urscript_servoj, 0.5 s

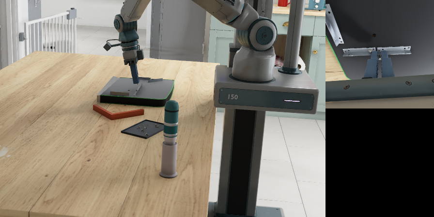R joints 66 53 -51 108 45 57 129, -46 -431 70, 2 21 -98, -100 -2 -2, 6. Torso joints 505. Base. Camera 1964 -151 581, -95 -8 -29, -10 99 4
servoj([1.1478, 0.9275, -0.8902, 1.8821, 0.7823, 0.9867, 2.2438])
rq_move(241)
set_torso([0.505])
set_base([0.000, 0.000, 0.0000])

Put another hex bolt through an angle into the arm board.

servoj([1.1546, 0.9601, -0.8906, 1.8683, 0.7879, 0.9852, 2.2724])
rq_move(255)
set_base([0.000, 0.000, 0.0002])
